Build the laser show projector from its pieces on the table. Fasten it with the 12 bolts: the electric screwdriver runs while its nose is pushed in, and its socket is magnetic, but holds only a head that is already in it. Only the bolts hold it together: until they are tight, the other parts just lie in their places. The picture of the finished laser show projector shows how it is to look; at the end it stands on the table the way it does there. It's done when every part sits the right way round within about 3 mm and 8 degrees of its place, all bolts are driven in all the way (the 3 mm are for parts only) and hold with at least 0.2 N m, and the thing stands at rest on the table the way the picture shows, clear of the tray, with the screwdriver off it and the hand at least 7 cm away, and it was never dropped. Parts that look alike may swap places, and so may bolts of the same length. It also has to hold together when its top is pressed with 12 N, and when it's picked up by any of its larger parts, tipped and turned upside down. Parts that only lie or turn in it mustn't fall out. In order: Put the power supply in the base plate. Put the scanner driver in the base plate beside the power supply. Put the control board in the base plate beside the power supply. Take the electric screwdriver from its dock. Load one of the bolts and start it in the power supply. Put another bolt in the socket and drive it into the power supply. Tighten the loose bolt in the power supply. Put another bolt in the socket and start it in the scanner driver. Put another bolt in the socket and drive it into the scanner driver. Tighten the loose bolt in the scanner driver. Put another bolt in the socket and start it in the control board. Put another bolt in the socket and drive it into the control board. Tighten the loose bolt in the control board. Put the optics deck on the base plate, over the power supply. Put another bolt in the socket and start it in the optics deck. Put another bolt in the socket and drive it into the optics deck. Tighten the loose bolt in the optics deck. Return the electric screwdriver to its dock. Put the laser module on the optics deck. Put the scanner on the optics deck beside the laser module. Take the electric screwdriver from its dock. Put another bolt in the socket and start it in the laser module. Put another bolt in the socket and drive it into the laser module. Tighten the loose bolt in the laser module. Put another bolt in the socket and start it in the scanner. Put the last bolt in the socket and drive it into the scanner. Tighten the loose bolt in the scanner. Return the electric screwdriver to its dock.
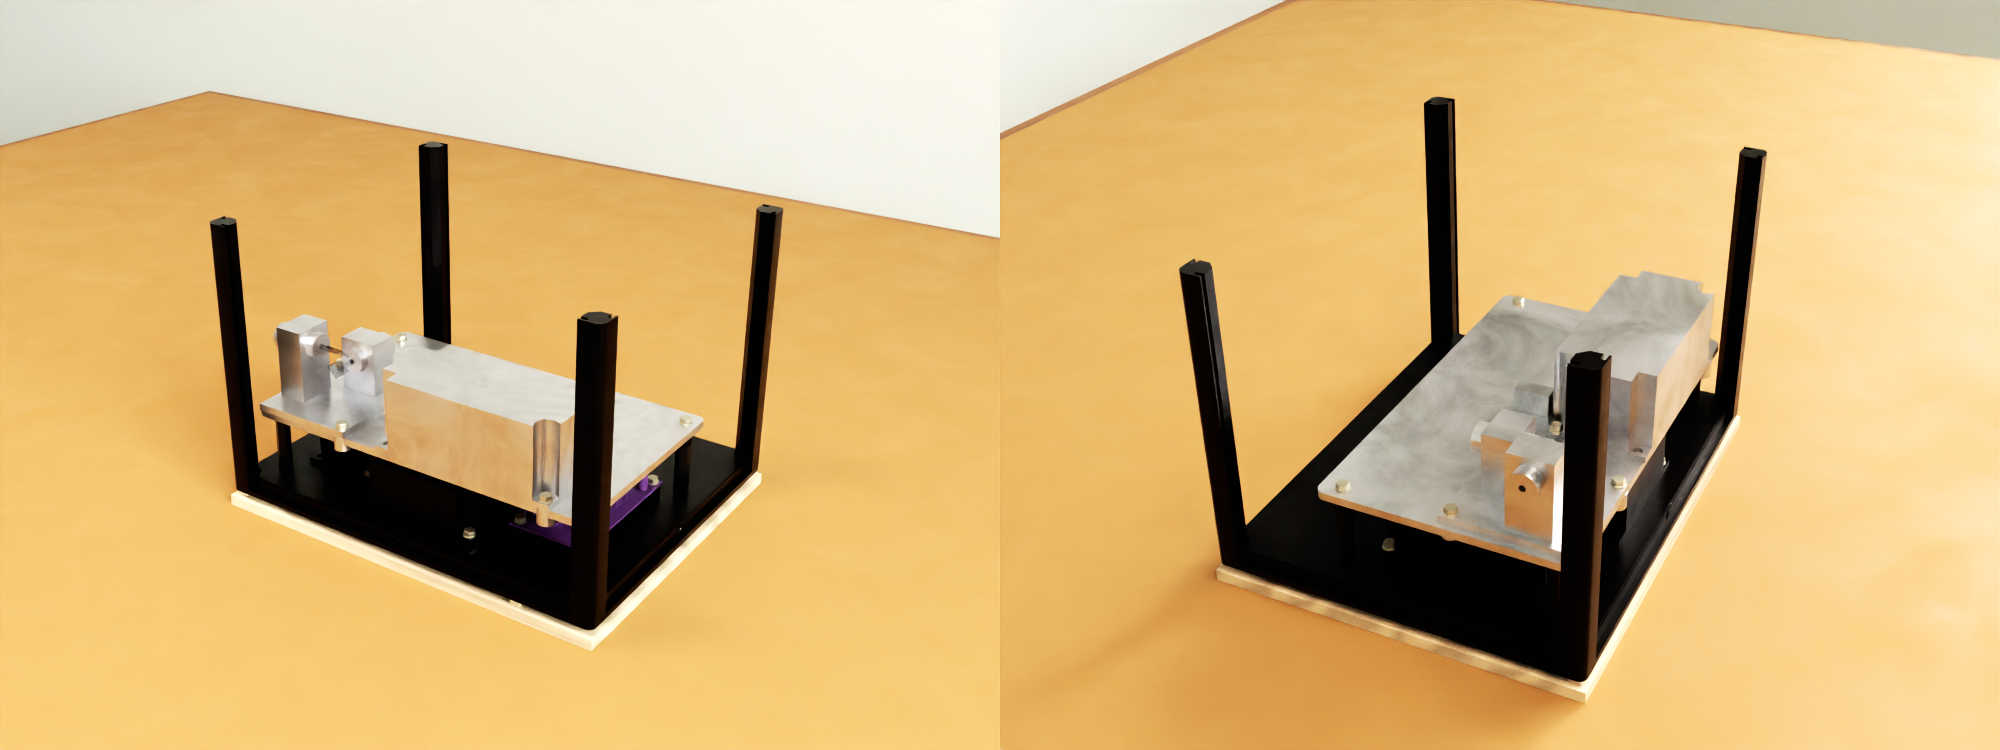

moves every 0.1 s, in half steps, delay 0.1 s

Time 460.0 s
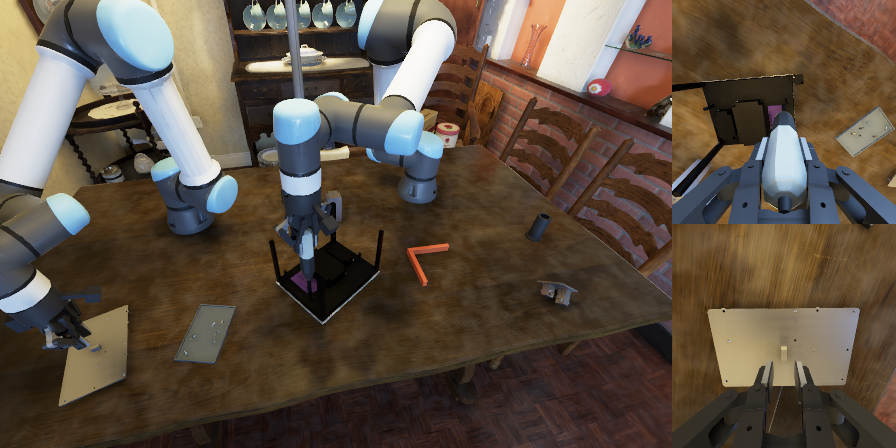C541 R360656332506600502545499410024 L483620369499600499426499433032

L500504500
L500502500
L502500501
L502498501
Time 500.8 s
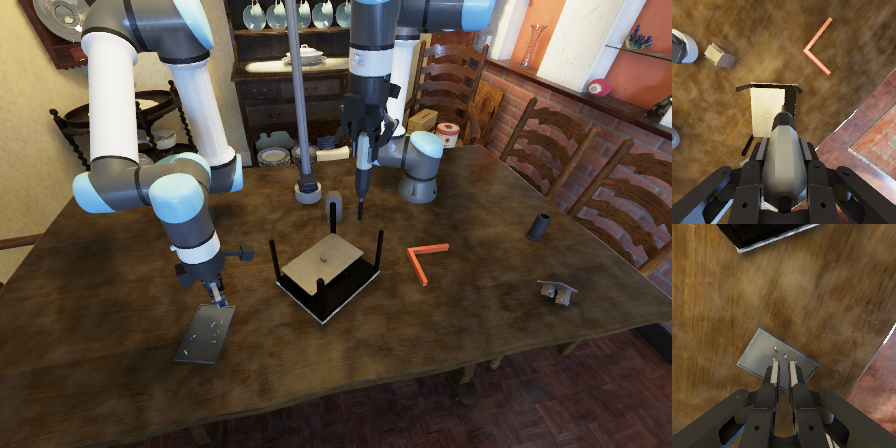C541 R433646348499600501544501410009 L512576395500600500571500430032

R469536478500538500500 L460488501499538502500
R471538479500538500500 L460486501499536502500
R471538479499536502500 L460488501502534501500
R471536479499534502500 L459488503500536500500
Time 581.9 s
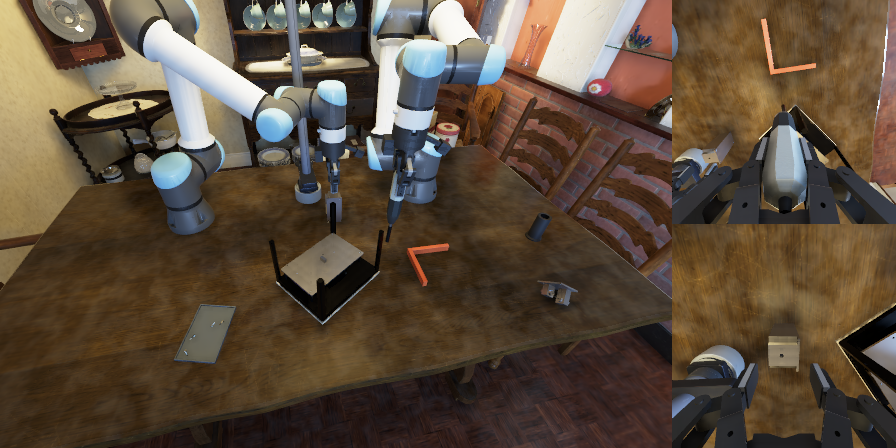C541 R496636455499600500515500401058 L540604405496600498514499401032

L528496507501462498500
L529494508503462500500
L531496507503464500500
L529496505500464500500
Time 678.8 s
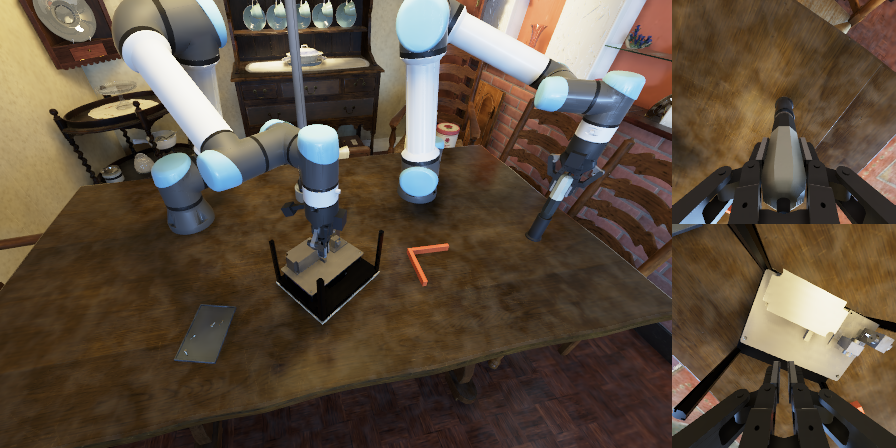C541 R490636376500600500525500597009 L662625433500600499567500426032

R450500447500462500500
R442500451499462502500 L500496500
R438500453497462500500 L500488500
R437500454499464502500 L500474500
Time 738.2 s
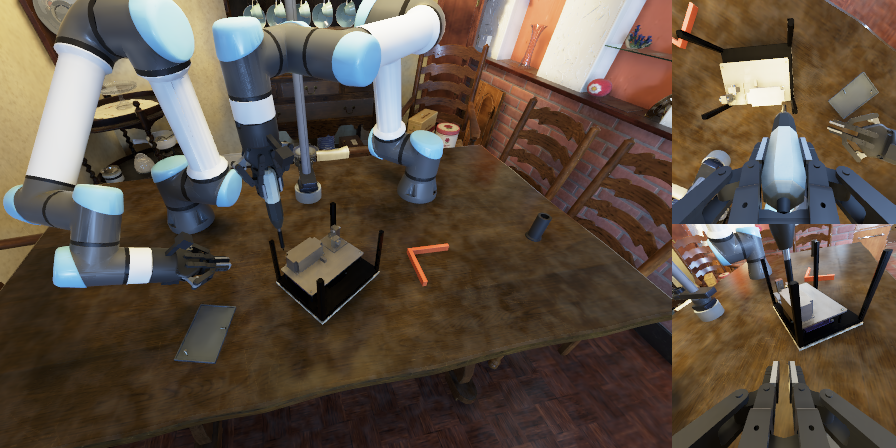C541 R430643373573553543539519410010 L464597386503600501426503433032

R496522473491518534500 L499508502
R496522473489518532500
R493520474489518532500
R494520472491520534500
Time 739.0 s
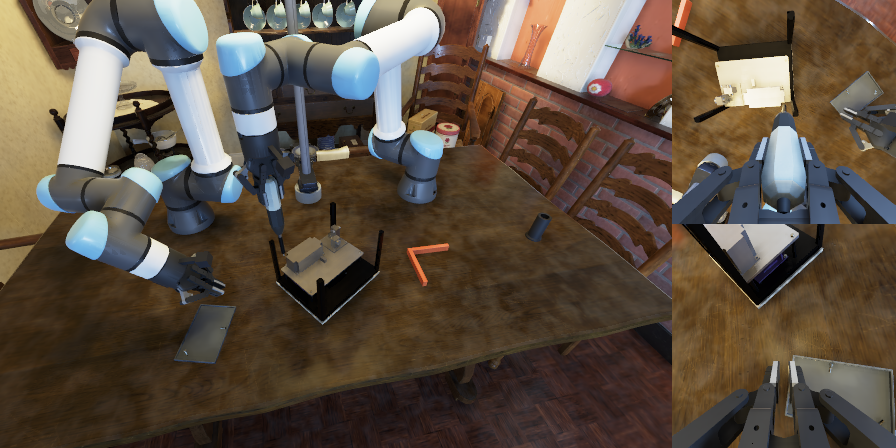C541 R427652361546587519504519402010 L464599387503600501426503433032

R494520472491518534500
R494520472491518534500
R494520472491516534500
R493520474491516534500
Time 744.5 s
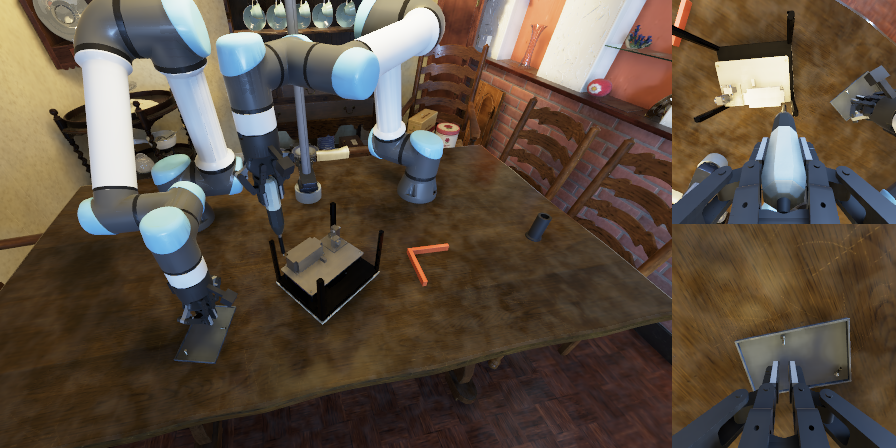C541 R424661349500600500473500404010 L464599387503600501426503433032

R508510496502490501500 L503508500
R511514496500486503500 L502512501
R511516496500484503500 L502514501
R511516496500486503500 L503514503
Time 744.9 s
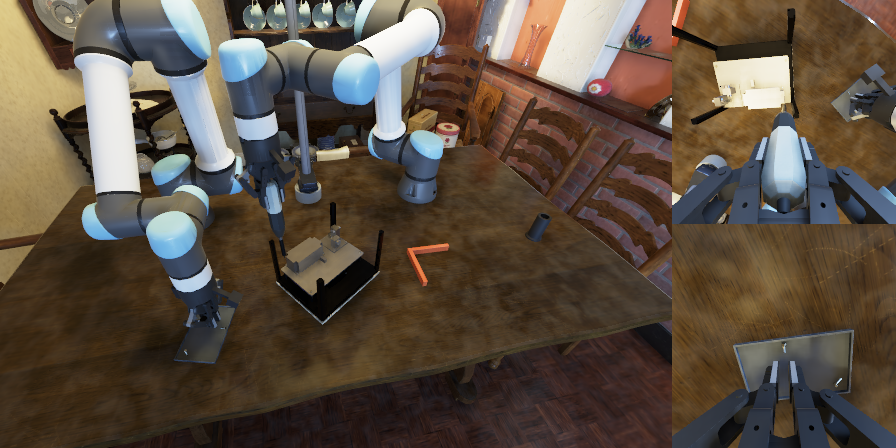C541 R427663348498600501482501402010 L464602387503600501426503433032

R510514498500488503500 L504512501
R507510498 L503510500
R501506498 L503512500
R500504500 L500510500
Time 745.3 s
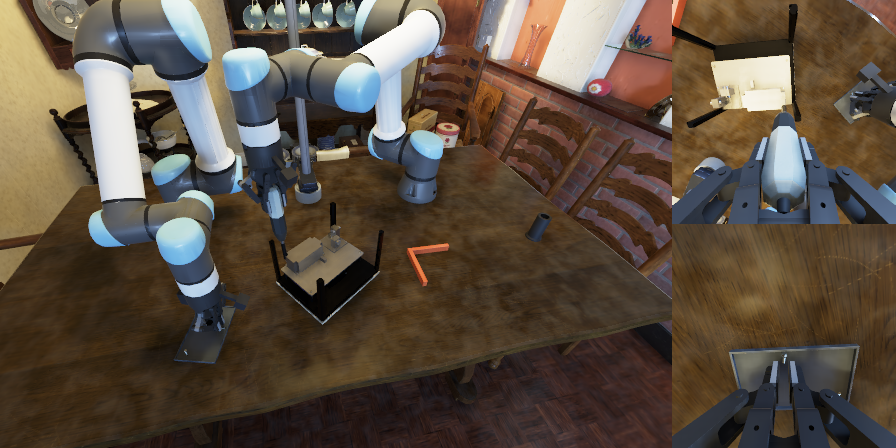C541 R428666347497600501488501401010 L465605387503600501426503433032

R500506500 L500508500
R500508500 L502506501
R500506500 L502504501
R498504499 L500504500
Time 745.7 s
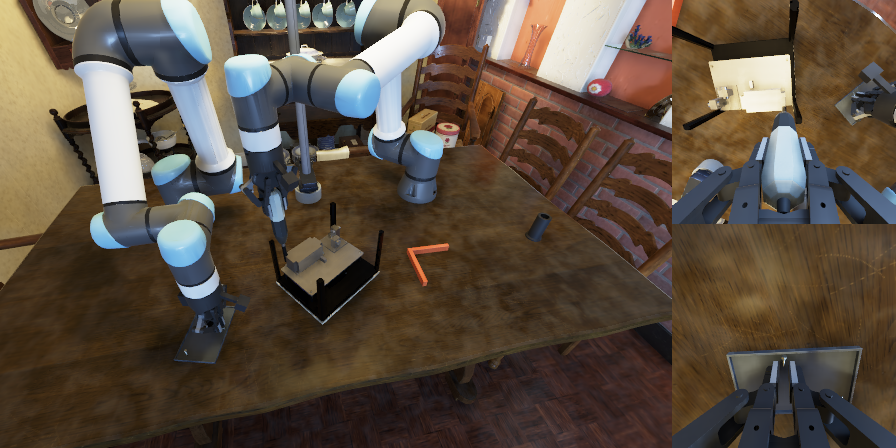C541 R428667347497600501488501401010 L465607387503600500426502433032

L500504500
R500504500 L500502500
R500504500 L500500500
hold
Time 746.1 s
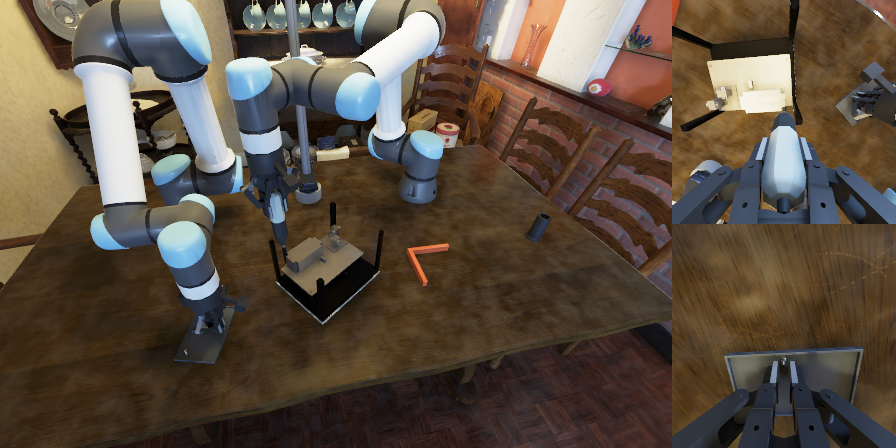C541 R428668347497600501488500401010 L465608387503600501426502433032

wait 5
L500500500
R500502500500500500490 L500502500
L500504500
L500506500
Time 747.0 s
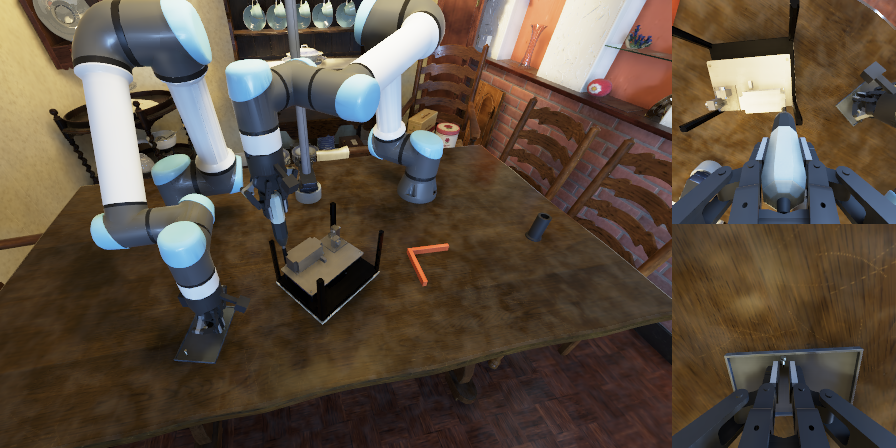C541 R428668347497600501488500401010 L465609387503600501426503433032

L500506500
L500506500
hold
R500500500
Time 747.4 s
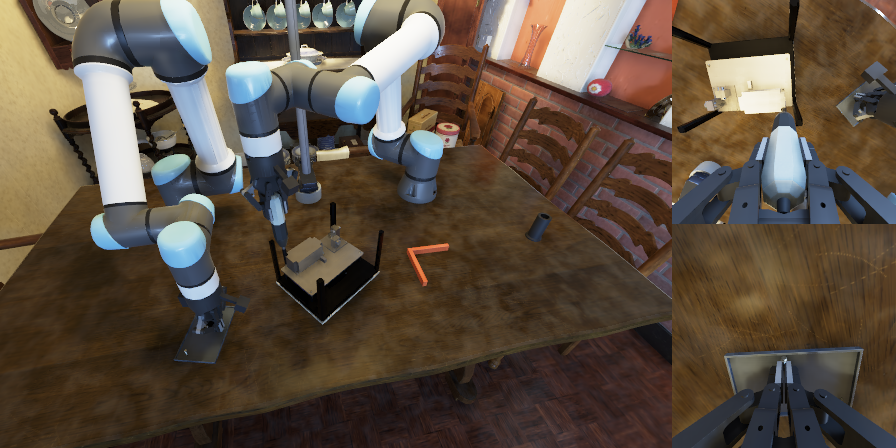C541 R428668347497600501488500401002 L465610387503600501426503433032

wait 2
L500506500
R500498500
R500490500
R500480500
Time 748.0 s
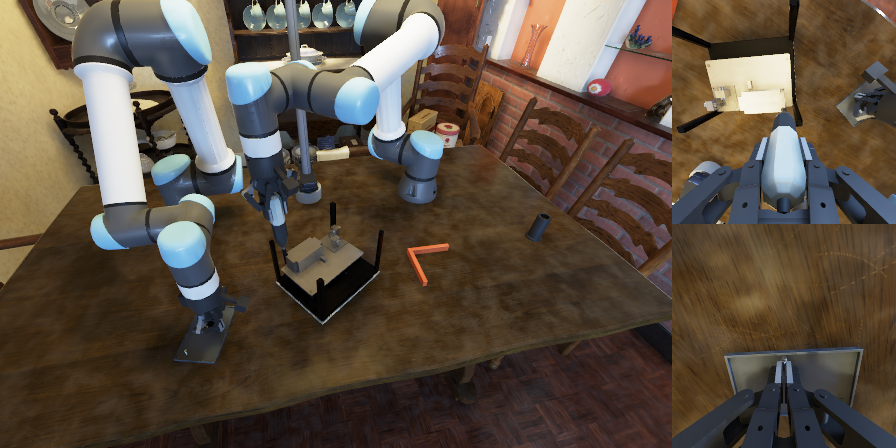C541 R428667347497600501488500401002 L465610387503600501426503433032

R500472500
R500466500 L500506500
R500472500
R500486500
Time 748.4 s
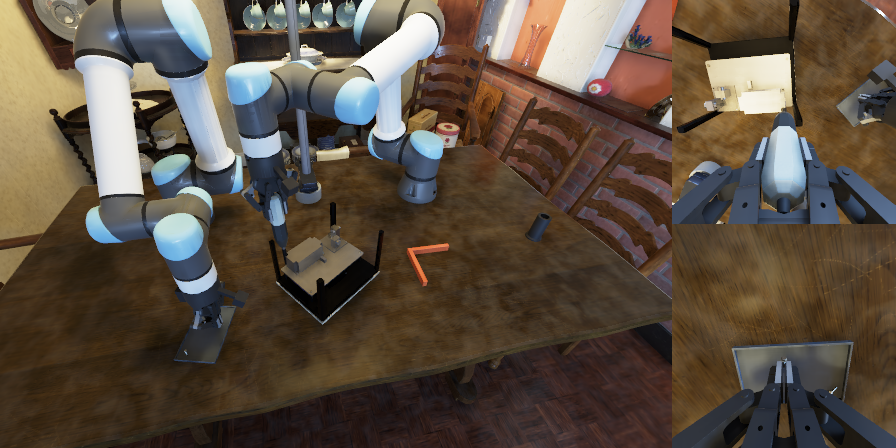C541 R428661347497600500488500401002 L465610387503600501426503433032

hold
hold
hold
hold
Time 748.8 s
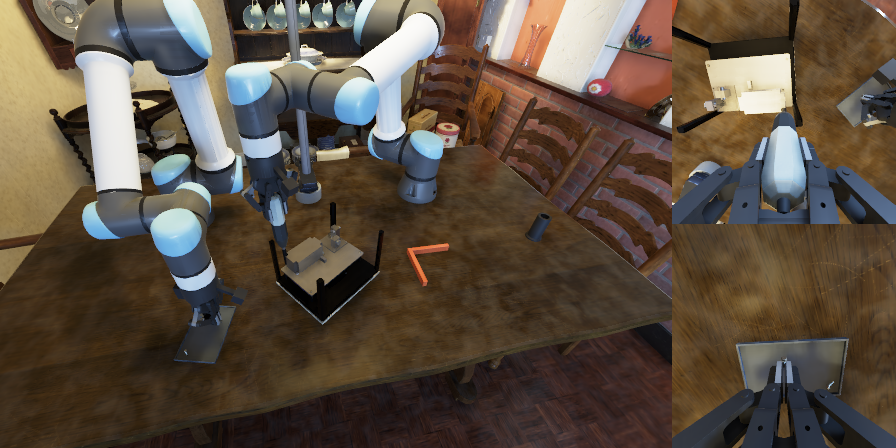C541 R428660347497600501488500401002 L465610387503600501426503433032

hold
hold
hold
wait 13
L502508501
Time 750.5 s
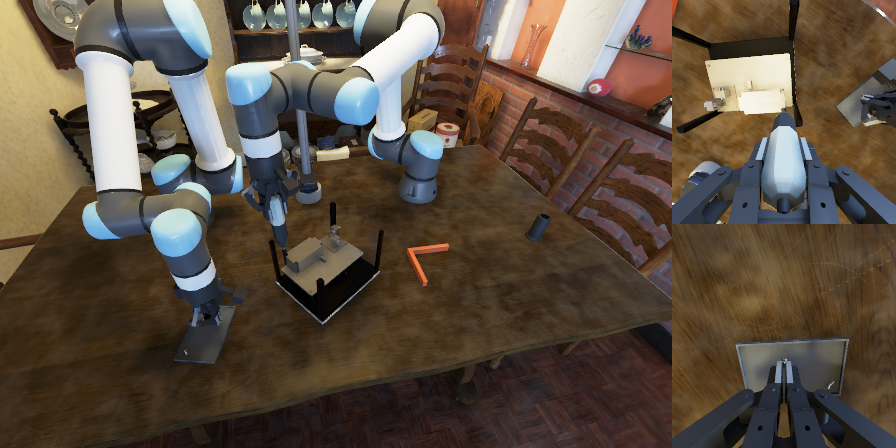C541 R428660347497600501488500401002 L465610387503600501426503433032

hold
L500508500
L500508500
hold
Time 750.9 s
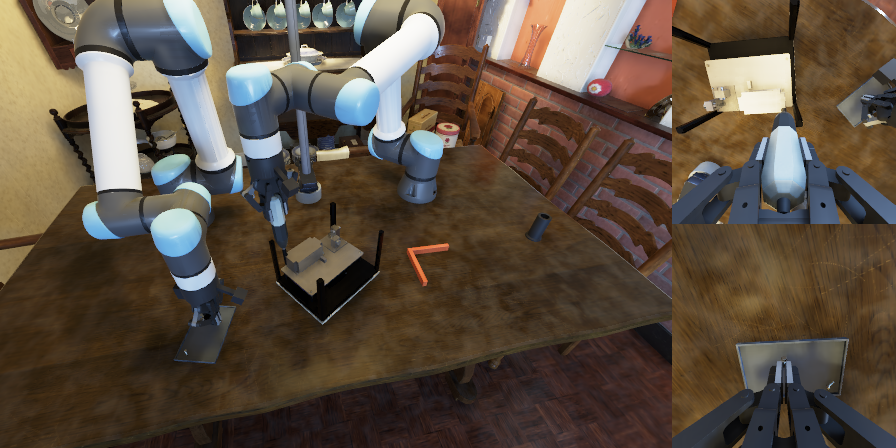C541 R428660347497600501488500401002 L465611387503600501426503433032

hold
L500508500
hold
L500508500
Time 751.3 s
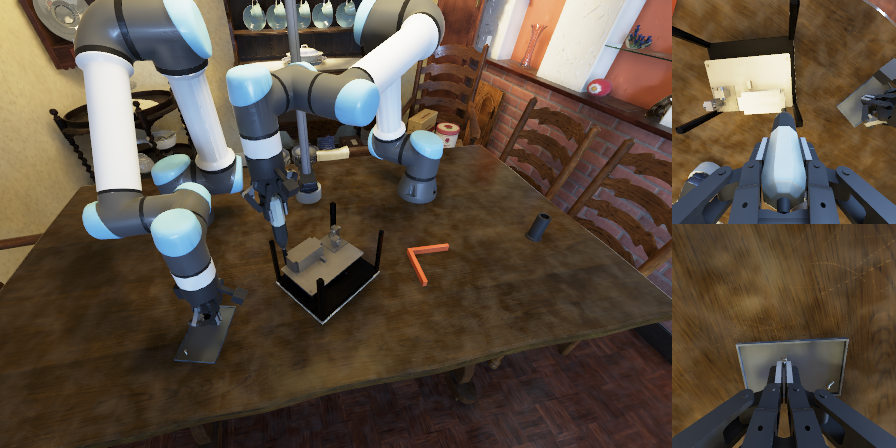C541 R428660347497600501488500401002 L465611387503600501426503433032

hold
L502508501
hold
L500508500
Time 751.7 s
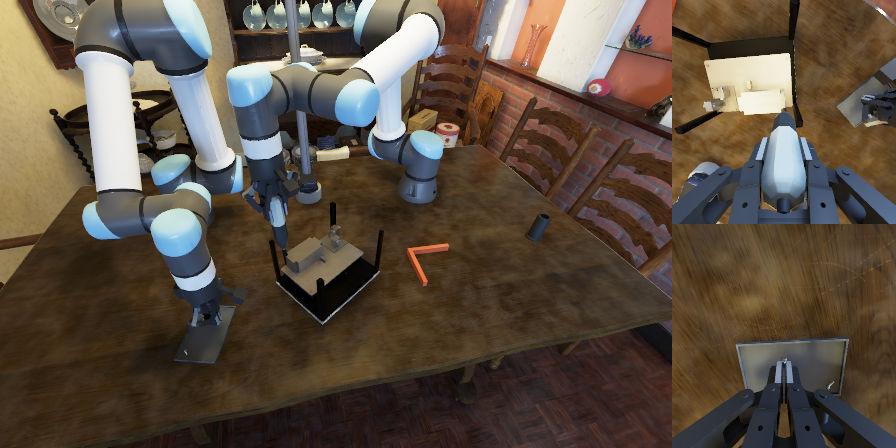C541 R428660347497600501488500401002 L465611387503600501426503433032

L500508500
hold
hold
hold
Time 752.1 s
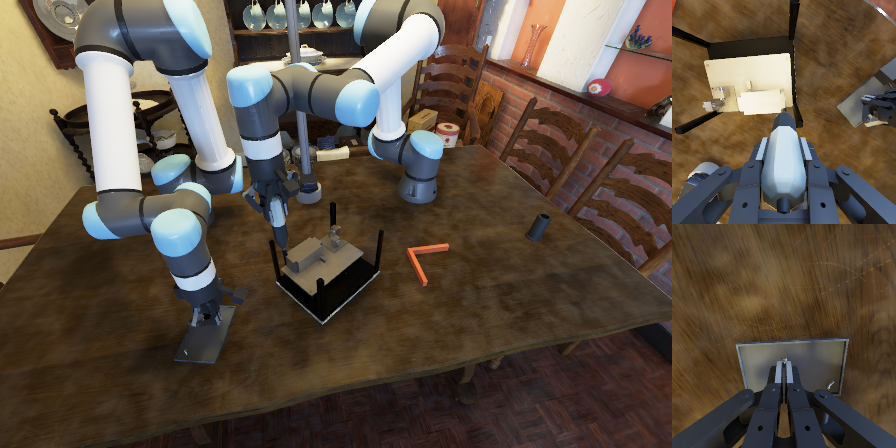C541 R428660347497600501488500401002 L465611387503600501426503433032

hold
hold
hold
hold
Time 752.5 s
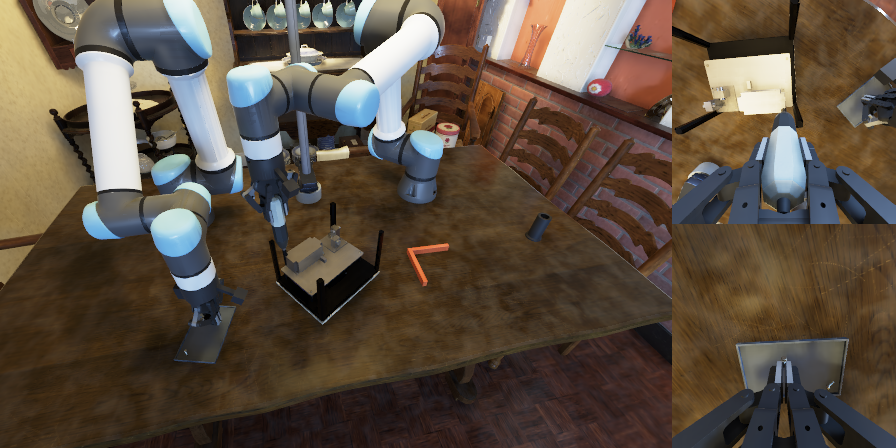C541 R428660347497600501488500401002 L465611387503600501426503433032

hold
hold
hold
hold
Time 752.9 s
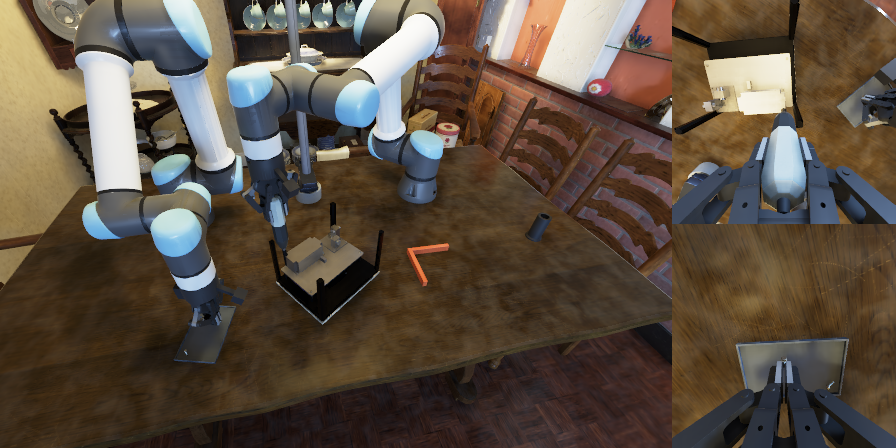C541 R428660347497600501488500401002 L465611387503600501426503433032

hold
hold
hold
hold
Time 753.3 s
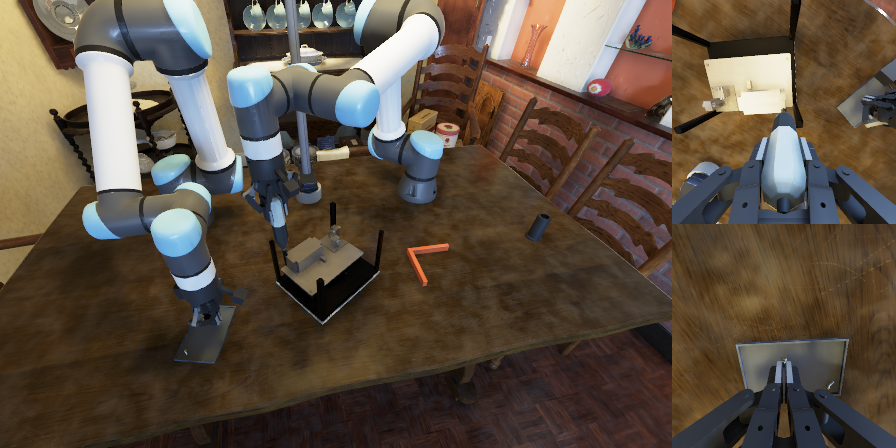C541 R428660347497600501488500401002 L465611387503600501426503432032

hold
hold
hold
hold
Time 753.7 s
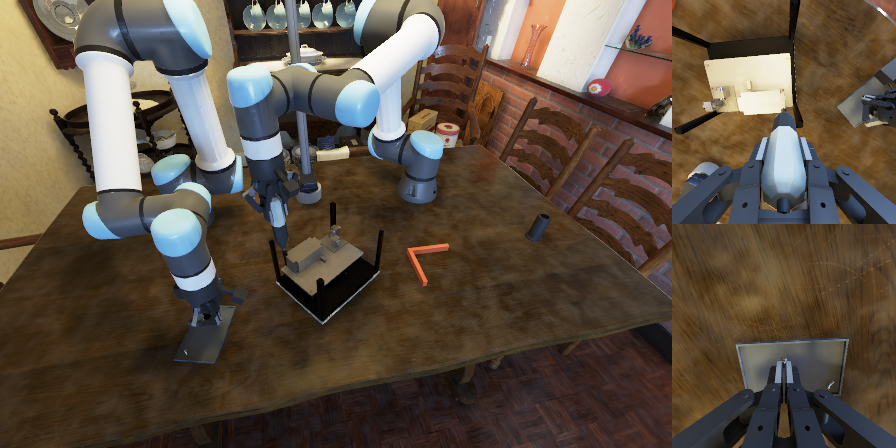C541 R428660347497600501488500401002 L465611387503600501426503433032

hold
hold
hold
L500504500
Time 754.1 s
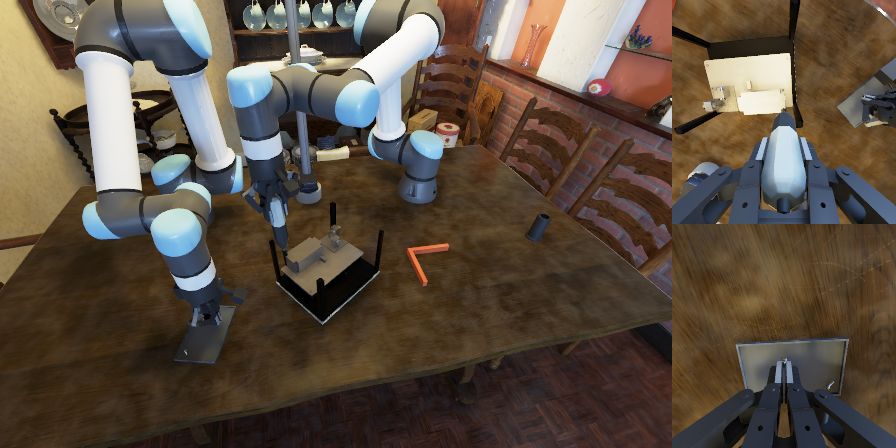C541 R428660347497600501488500401002 L465611387503600501426503433032

L500502500
L500498500
L500498500
hold
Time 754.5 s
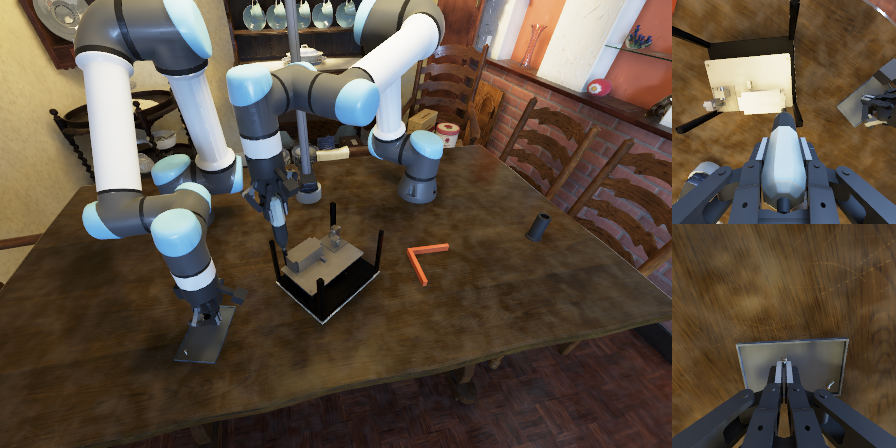C541 R428660347497600501488500401002 L465611387503600501426503433032

hold
hold
hold
hold
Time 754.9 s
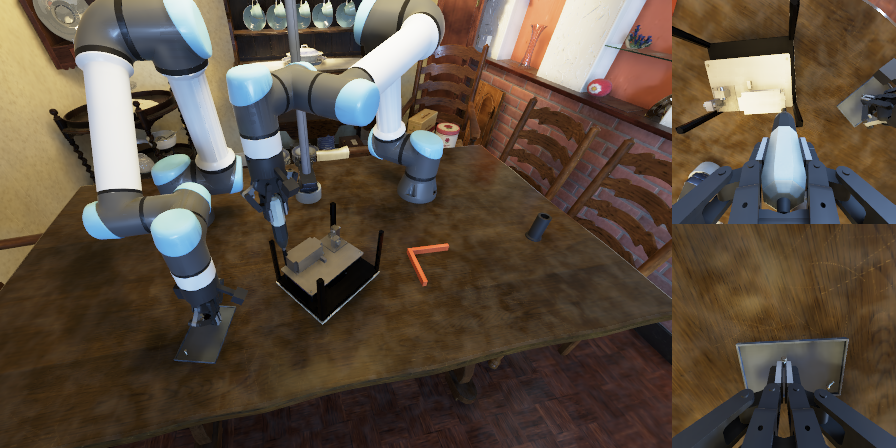C541 R428660347497600501488500401002 L465611387503600501426503433032

hold
L500498500
L500494500
L500486500
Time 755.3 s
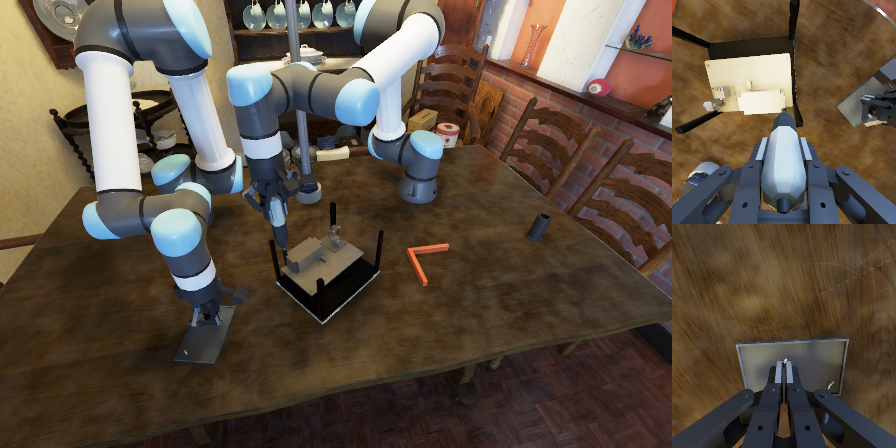C541 R428660347497600501488500401002 L465611387503600501426503433032

L500472500
L500456500
L498448499
L506446502
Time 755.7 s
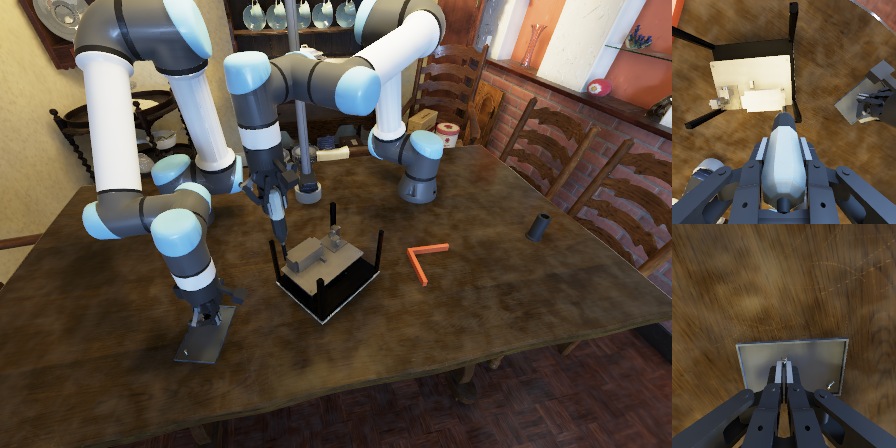C541 R428660347497600501488500401002 L465603387503600500426502433032

L519452508
L540464514500500503500
L566480523501500506500
L584490529499500507500
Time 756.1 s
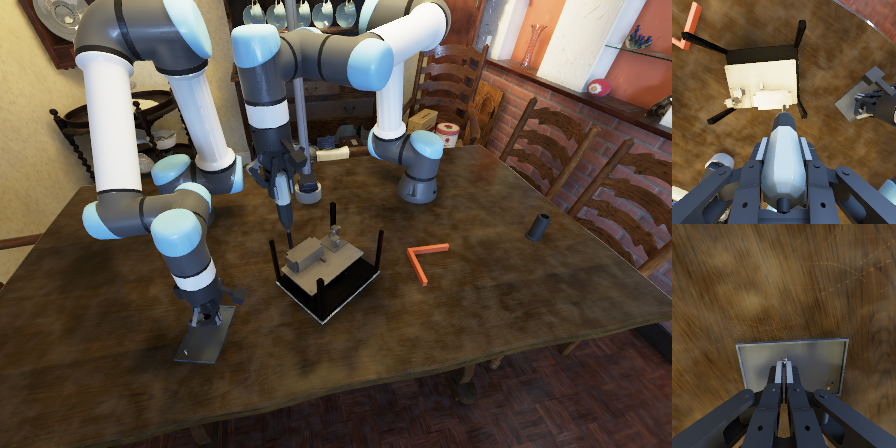C541 R428660347497600501488500401002 L473596390501600501426501433032

L591496534499500507500
L580502531
L562508525500500503500
L542512515
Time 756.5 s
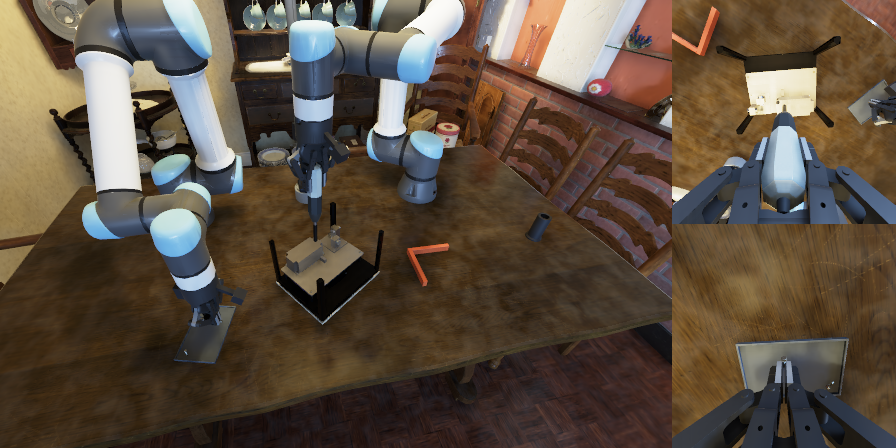C541 R428660347497600501488500401002 L490597396496600500426497433032

L519512505
L504508501
L500502500
hold
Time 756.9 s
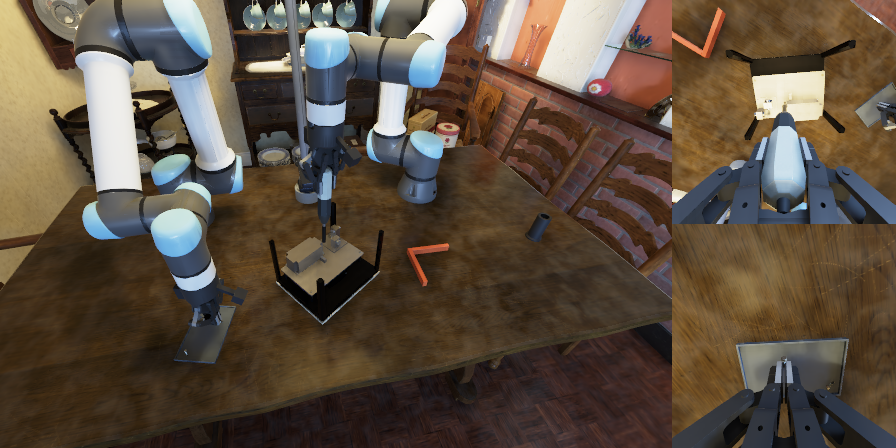C541 R428660347497600501488500401002 L493599397496600501426498433032

hold
R500500500 L500498500
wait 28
R502498501501498498500 L500498500
R503496505502496494500 L500502500
R504492511504496488500 L500506500
R505488519505492481500 L498512499
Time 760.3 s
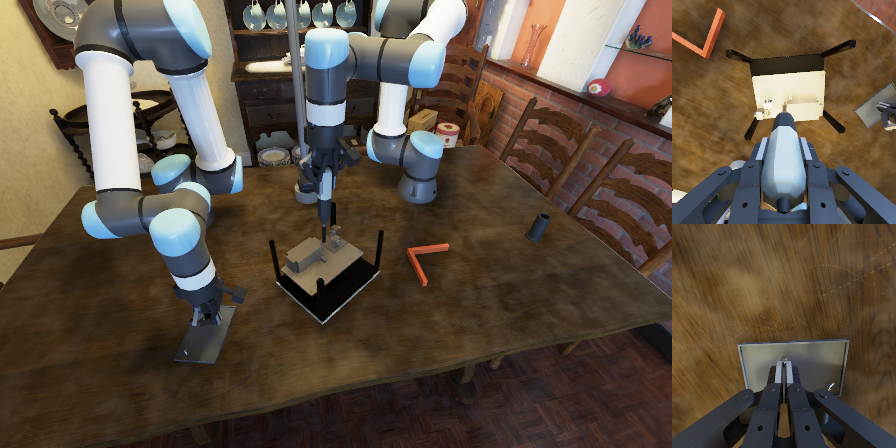C541 R428660348500600502490502401002 L493600397496600501426498433032

R507482526508488473500 L498514499
R509482530511486470500 L498516499
R509480533511486468500 L498514499
R511480534511486468500 L499514502
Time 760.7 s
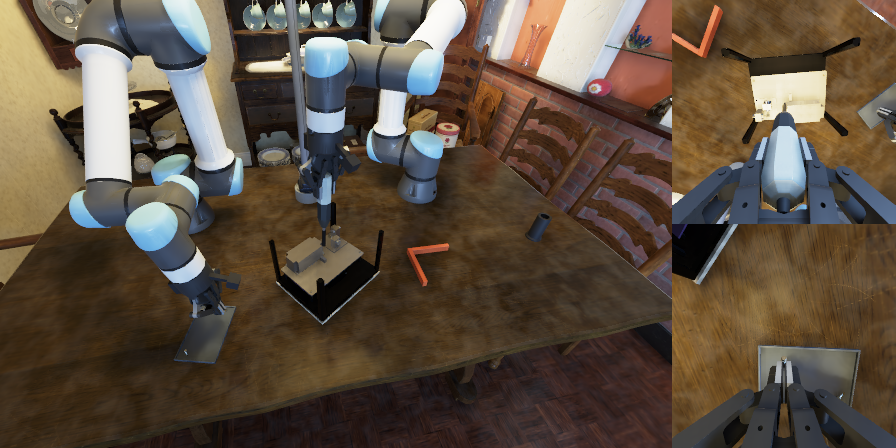C541 R430656354518598509499509400002 L493603397496600501426498433032

R510480536511486468500 L497514503
R508482535514484467500 L497514500
R508480532512484466500 L498514499
R509480533512486466500 L498512499
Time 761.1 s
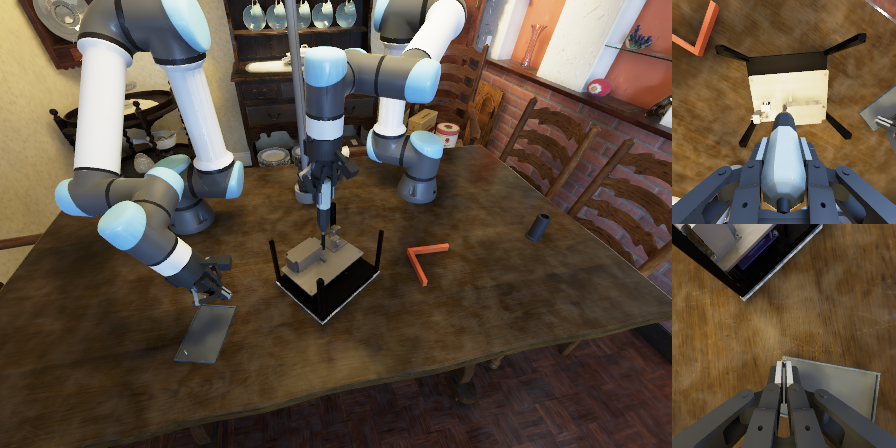C541 R432652361540590519513515402002 L492607397496600500426498433032

R508480535512486469500 L499510502
R508482535512484469500 L499510502
R509480533512484466500 L500510500
R509480533512484466500 L500508500
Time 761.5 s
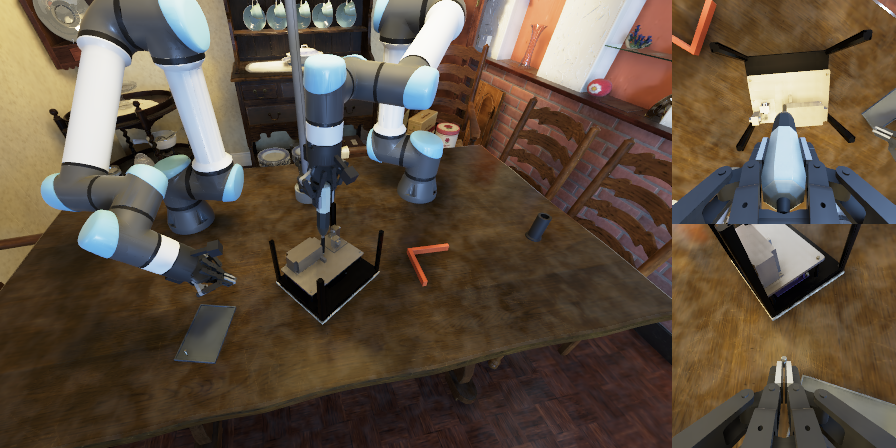C541 R434648369557577530527517405002 L492610397497600501426498433032

R508478535514484467500 L500510500
R506478533512484469500 L500512500
R508478532511484468500 L500512500
R508480532512484466500
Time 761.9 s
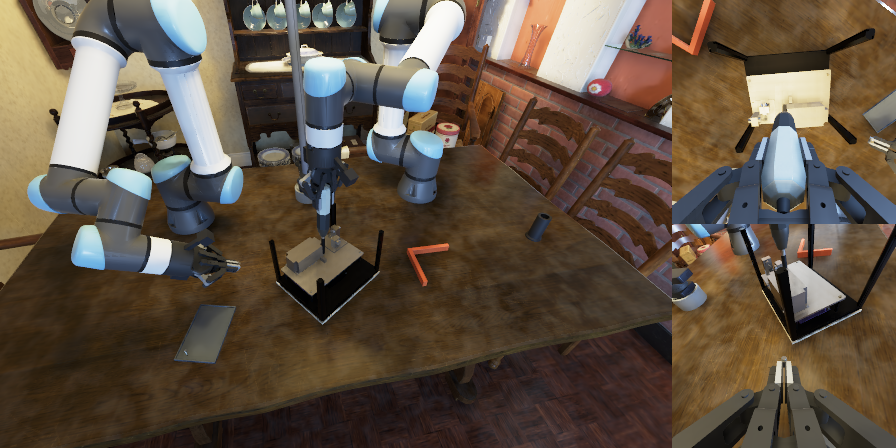C541 R436643376569559542541516410002 L492611397497600501426498433032

R508480535514484467500
R507478536514484467500 L500508500
R508478535512484466500
R506478533512484466500 L500508500
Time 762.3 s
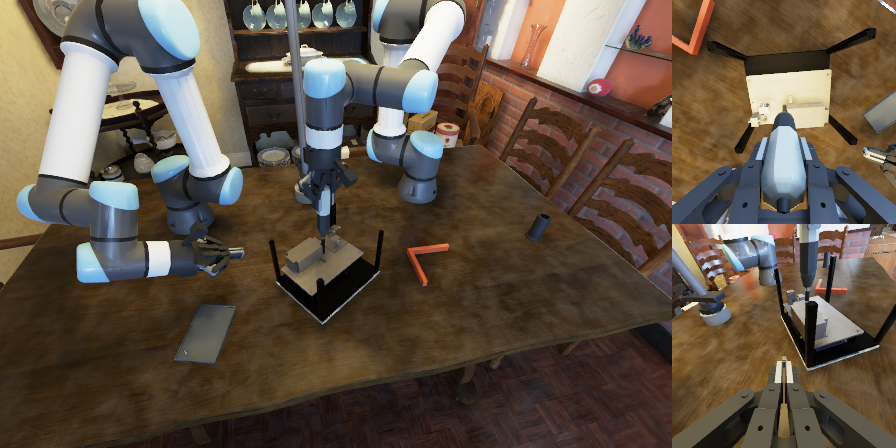C541 R438638384575537554554511417002 L492611397497600501426498433032

R506480531512484469500
R505480529512486469500 L500508500
R504482527510486472500
R502488520508490478500
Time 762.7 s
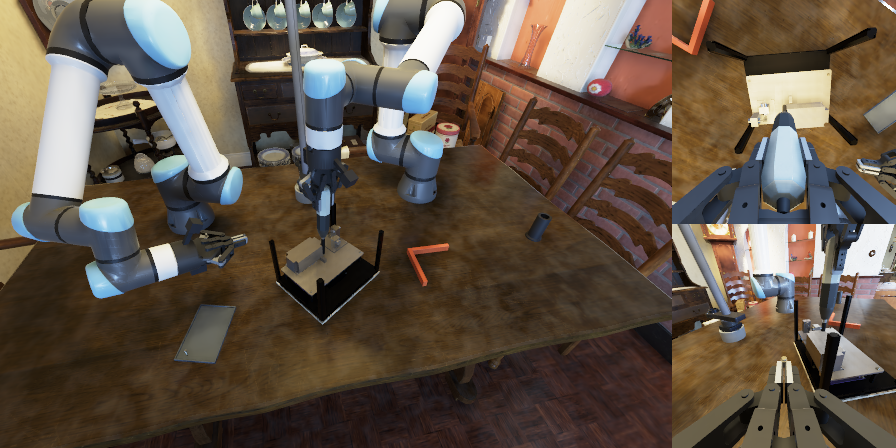C541 R439633390576516563564504423002 L492611397497600501426498433032

R502492514506494487500
L500508500
R500500503501498498500
hold
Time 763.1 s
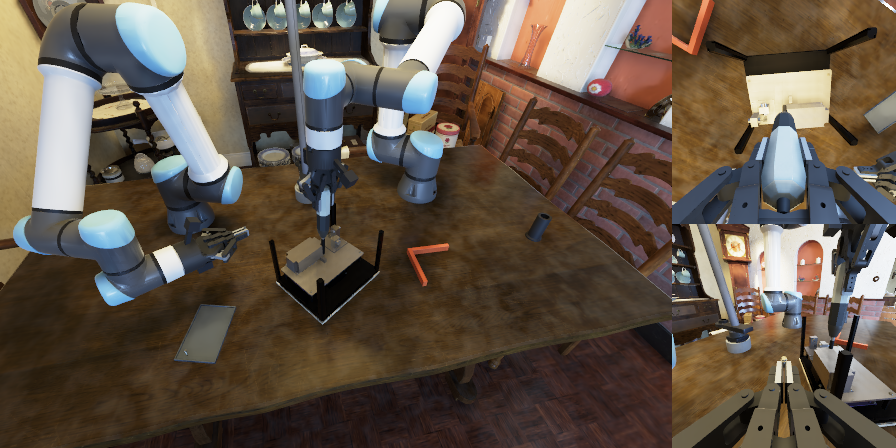C541 R439632392574508567567500426002 L492611397497600501426498433032

R500500500
hold
hold
hold
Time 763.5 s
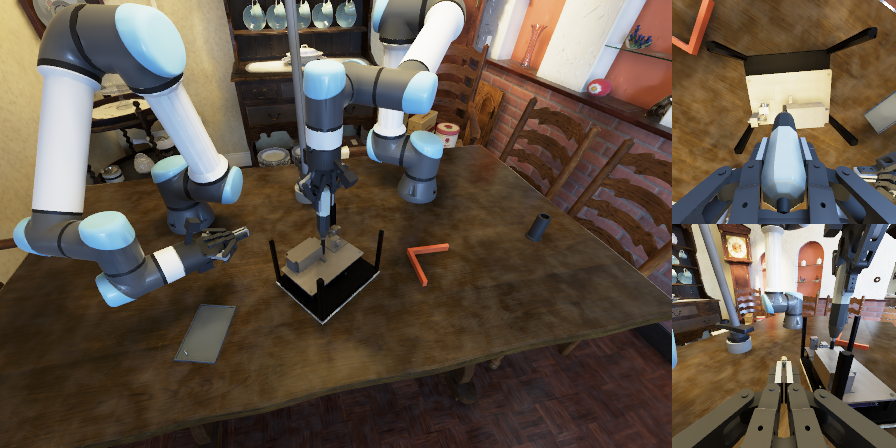C541 R439632392574507567567500426002 L492611397497600501426498433032

hold
hold
hold
hold
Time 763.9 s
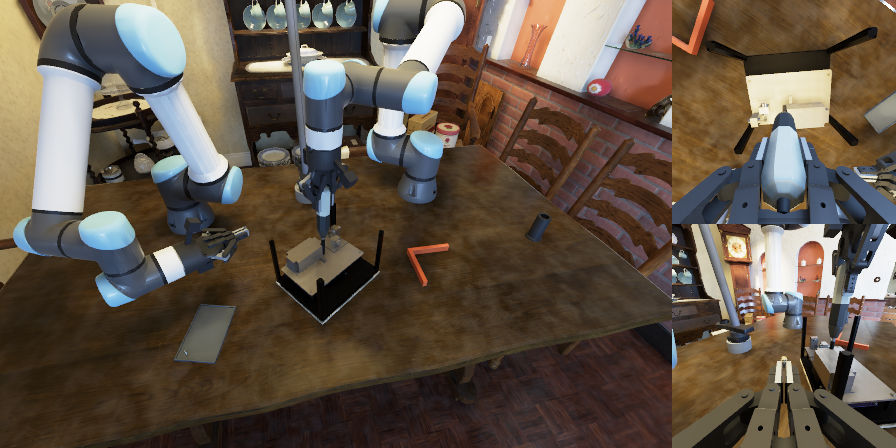C541 R439632392574507567567500426002 L492611397497600501426498433032

hold
hold
hold
hold
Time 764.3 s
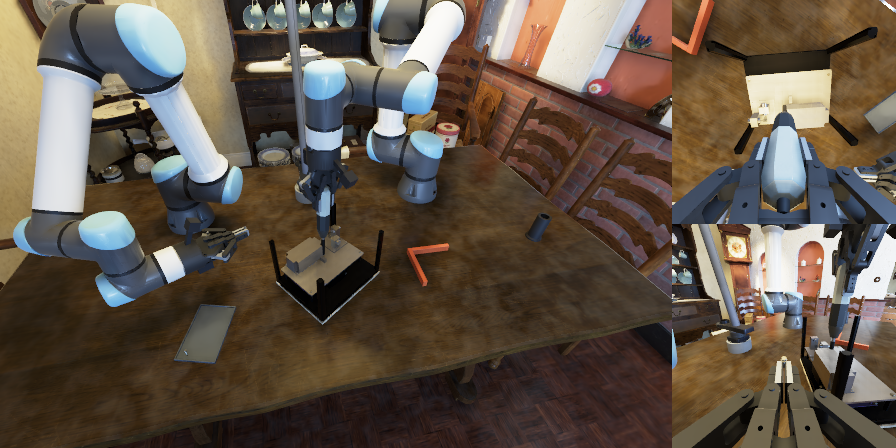C541 R439632392574507567567500426002 L492611397497600501427498432032

hold
hold
hold
hold
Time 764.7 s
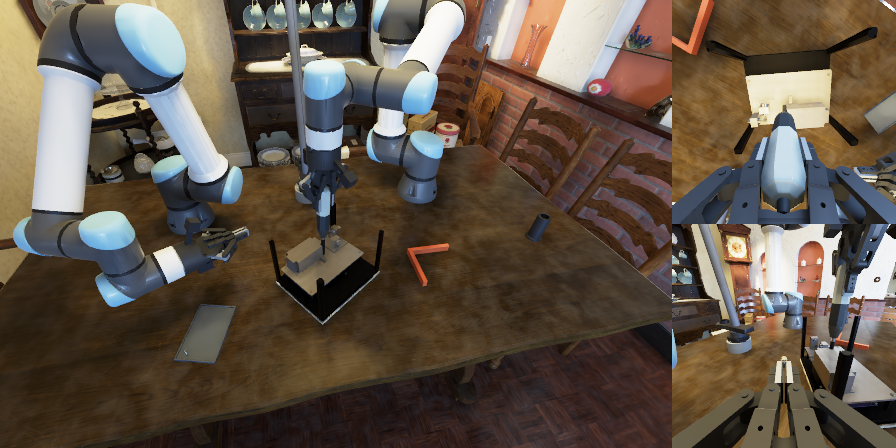C541 R439632392574507567567500426002 L492611397497600501426498433032

L500504500
L500502500
L500500500
L500498500
